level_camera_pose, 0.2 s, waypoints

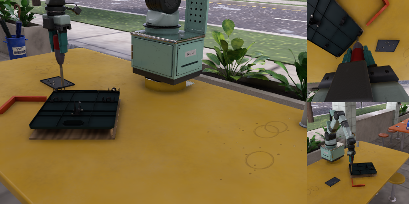R -341 266 1111, 0 100 0, -84 0 55, 35. Camera 479, 1 39 92, 100 -2 0
R415567528500600500416500555035

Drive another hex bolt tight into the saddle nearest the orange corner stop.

R415569528499600501416499555025
